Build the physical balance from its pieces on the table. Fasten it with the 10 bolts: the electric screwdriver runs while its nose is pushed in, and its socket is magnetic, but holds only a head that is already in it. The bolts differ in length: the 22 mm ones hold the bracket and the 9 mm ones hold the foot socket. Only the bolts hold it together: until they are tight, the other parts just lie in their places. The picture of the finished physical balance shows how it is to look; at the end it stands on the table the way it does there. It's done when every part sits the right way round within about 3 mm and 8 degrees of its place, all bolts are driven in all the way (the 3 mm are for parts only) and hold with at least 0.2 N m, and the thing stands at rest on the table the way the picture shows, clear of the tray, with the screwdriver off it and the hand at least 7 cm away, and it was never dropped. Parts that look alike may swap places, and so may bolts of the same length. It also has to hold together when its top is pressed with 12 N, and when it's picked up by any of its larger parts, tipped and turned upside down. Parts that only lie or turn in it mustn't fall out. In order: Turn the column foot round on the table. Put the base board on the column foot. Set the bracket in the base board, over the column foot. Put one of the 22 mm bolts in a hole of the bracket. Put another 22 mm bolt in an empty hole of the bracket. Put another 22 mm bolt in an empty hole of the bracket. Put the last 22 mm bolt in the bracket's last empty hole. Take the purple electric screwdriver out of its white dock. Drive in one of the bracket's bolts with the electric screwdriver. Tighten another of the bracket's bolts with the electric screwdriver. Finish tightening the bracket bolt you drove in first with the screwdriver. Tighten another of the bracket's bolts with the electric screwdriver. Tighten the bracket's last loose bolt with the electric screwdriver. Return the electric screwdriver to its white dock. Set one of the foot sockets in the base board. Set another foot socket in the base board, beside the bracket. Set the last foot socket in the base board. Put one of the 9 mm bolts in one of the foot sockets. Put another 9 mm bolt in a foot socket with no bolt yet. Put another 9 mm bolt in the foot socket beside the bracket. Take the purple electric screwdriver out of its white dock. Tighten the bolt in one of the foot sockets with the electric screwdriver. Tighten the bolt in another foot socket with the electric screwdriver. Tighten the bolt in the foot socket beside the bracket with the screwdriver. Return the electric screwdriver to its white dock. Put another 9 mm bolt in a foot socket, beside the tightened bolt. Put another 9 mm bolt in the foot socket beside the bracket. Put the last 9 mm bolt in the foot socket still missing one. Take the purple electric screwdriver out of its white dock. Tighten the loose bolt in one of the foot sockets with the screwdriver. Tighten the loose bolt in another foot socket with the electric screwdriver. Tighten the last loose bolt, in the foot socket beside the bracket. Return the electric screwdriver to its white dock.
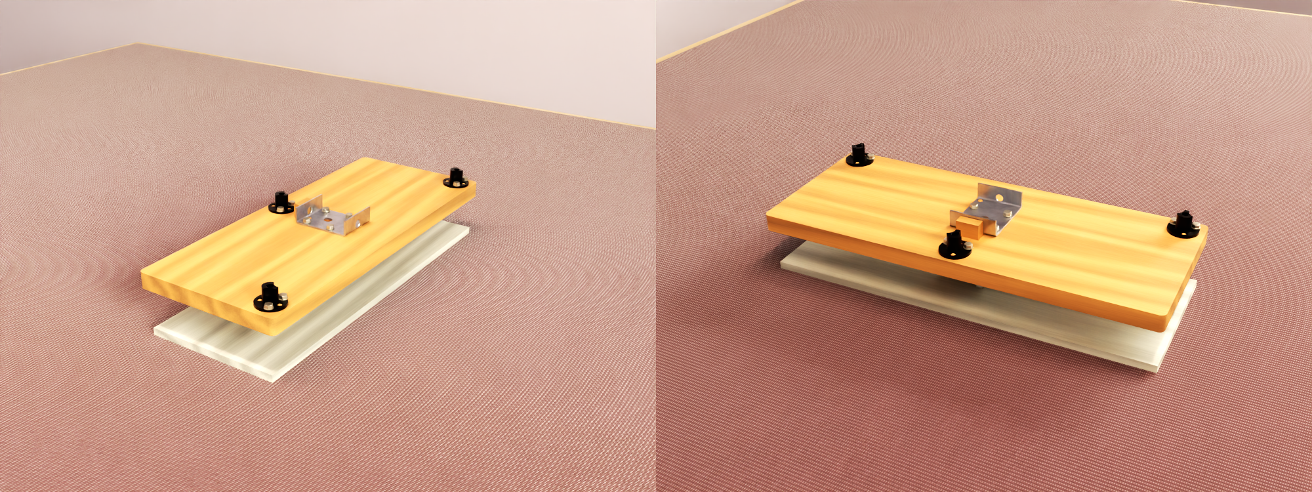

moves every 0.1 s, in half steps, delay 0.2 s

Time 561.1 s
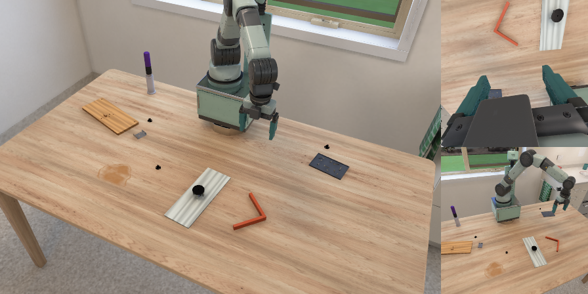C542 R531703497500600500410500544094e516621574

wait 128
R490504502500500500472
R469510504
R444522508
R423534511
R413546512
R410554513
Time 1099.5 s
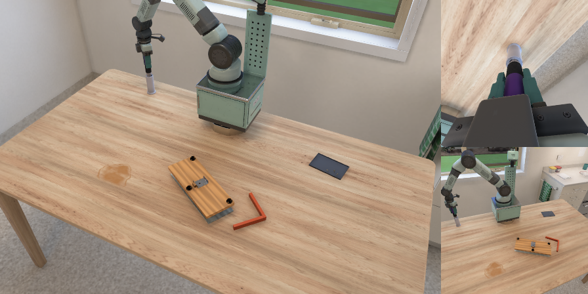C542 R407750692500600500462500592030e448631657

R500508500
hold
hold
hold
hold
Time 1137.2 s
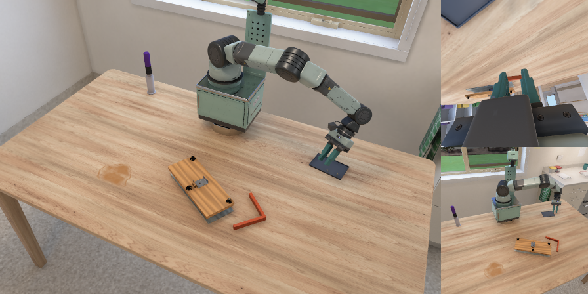C542 R606764527448578465556500417024e566674561

R568562527488482516500
R550568519489486512500
R529562510492492506500
R512548505
R503528500
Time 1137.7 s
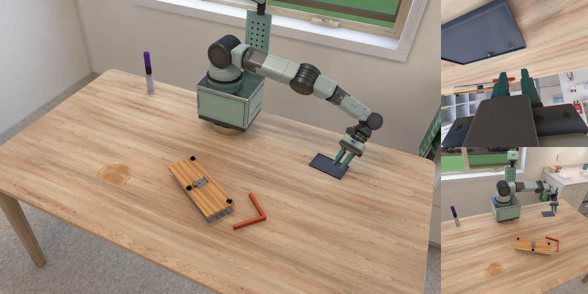C542 R623778534444565449568501426024e585701581

hold
hold
hold
hold
hold
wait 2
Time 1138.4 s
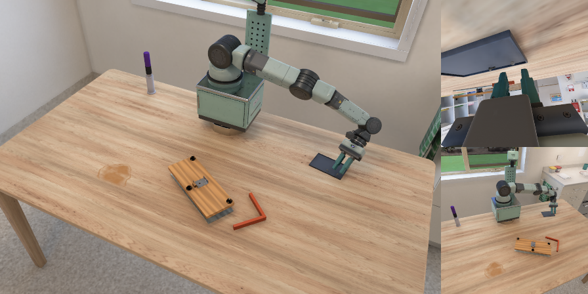C542 R624783534444564448568500427024e586710585

hold
R500500500500500500493
hold
hold
hold
R500500500500500500494
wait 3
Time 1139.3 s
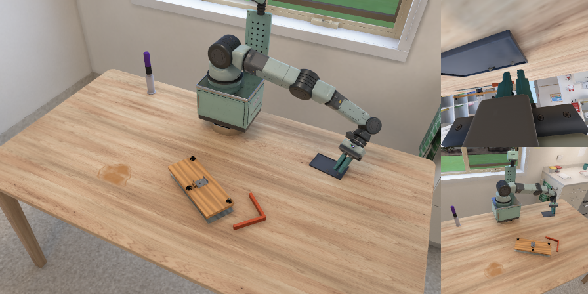C542 R624783534444564448568500427011e586709585

hold
R500508500500502500500
R500514500500506500500
R499518501
R500516500
R500510500
hold
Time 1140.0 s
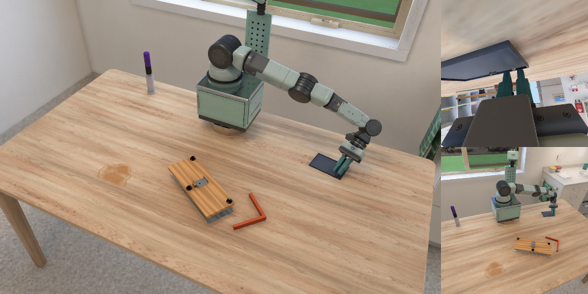C542 R624786534443564449566500425011e587715588

hold
hold
R500500500500502500496
hold
R500500500500500500496
R500500500500500500497
